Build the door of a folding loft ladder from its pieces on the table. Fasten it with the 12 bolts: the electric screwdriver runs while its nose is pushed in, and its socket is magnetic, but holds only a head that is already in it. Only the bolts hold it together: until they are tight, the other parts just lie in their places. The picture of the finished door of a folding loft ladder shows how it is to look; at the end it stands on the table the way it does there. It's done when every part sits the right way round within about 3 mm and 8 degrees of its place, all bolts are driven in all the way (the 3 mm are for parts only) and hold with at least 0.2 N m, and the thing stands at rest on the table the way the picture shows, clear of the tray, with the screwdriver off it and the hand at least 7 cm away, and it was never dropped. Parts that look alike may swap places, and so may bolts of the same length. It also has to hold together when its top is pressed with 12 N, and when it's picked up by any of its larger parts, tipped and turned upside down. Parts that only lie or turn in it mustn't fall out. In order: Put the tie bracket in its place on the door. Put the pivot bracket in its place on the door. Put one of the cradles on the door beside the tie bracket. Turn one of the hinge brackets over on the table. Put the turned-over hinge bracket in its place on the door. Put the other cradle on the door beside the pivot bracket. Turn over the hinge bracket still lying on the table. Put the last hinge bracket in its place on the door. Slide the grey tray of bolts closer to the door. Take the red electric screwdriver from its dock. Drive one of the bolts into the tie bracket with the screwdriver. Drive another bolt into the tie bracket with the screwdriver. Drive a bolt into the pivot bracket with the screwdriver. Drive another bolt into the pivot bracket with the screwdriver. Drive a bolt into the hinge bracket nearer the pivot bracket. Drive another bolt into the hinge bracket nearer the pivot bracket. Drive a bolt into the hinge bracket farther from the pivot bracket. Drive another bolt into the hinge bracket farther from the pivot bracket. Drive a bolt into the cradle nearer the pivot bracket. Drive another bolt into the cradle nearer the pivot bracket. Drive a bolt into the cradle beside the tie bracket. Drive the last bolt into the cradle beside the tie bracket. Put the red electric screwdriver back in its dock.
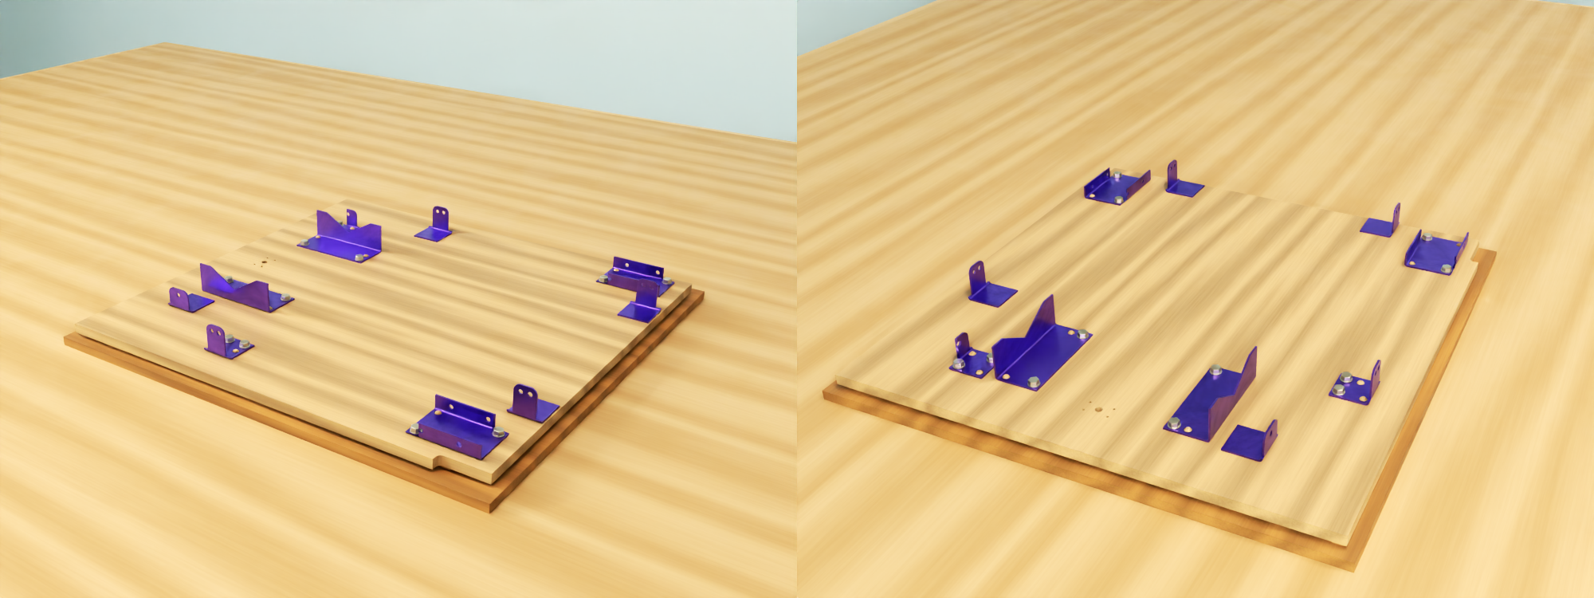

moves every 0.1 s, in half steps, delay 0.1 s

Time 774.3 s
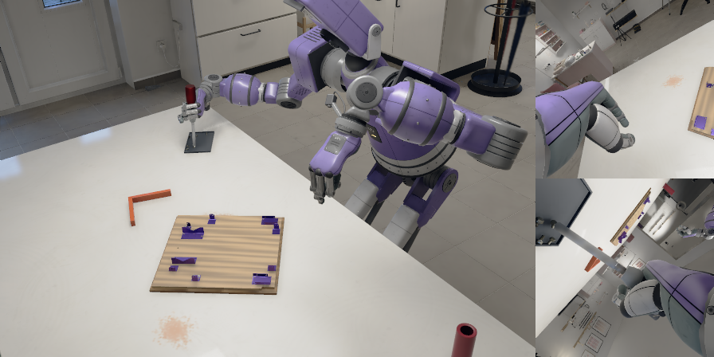C533 R406712676413498451548505413000t535564602i520539566m506539565r490536559e506709703 L519669486500600500567500574005t515468624i515438625m507456574r490459566e606647494

R503504505
R500508502498500499500
R498506499500506498500r500508494
R495506495501512498500
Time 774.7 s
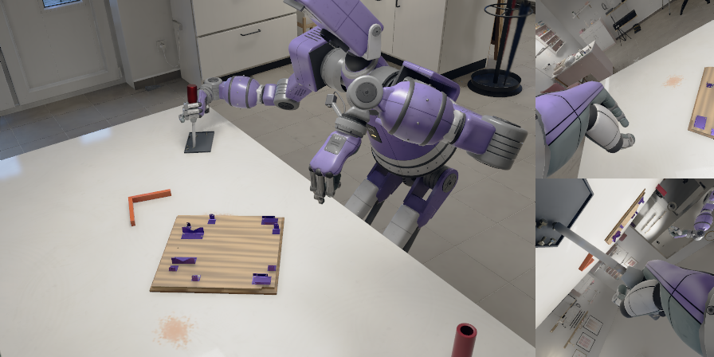C533 R406712677414494450550502414000t535564602i520539566m505539565r490536559e504710702 L519669486500600500567500574005t515468624i515438625m507456574r490459566e606647494

R491506488502522500500
R490506484500532500500e543540480
R490506482500536500500i501506493
R490506484500536500500
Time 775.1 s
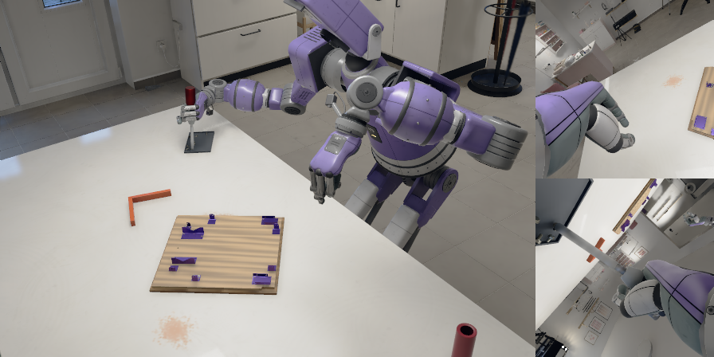C533 R404712675406495465535502406000t535564602i520539566m505539565r491536559e509714700 L519669486500600500567500574005t515468624i515438625m507456574r490459566e606647494

R489504488500526500500
R488504493498516500500m500508495
R487504497
R487504499
